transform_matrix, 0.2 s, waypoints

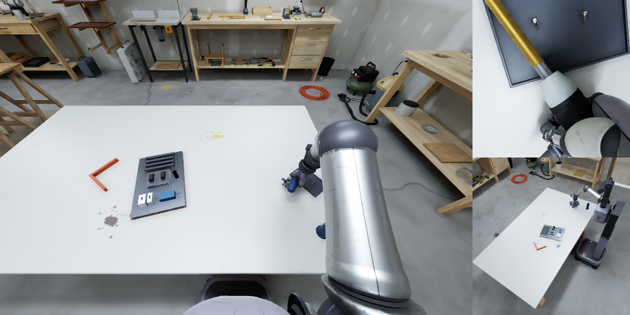R 521 -216 794, 28 74 -62, -46 -47 -76, 0, tips 14 54 99, 18 60 105, 4 32 101, -11 49 102. Base. Head 0 50. Camera 128 -1 1405, 65 0 -76, 0 -100 0
matrix: 0.846 -0.456 0.276 0.521 -0.491 -0.465 0.737 -0.216 -0.208 -0.759 -0.617 0.794; gripper: 0.000; thumb: 0.014 0.054 0.099; index: 0.018 0.060 0.105; middle: 0.004 0.032 0.101; ring: -0.011 0.049 0.102
base: 0.000 0.000 0.000
head: -0.001 0.866

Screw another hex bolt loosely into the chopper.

matrix: 0.844 -0.409 0.347 0.524 -0.505 -0.387 0.772 -0.215 -0.182 -0.826 -0.533 0.796; thumb: 0.017 0.067 0.091; index: 0.017 0.054 0.104; middle: 0.004 0.029 0.100
base: 0.000 -0.001 0.000
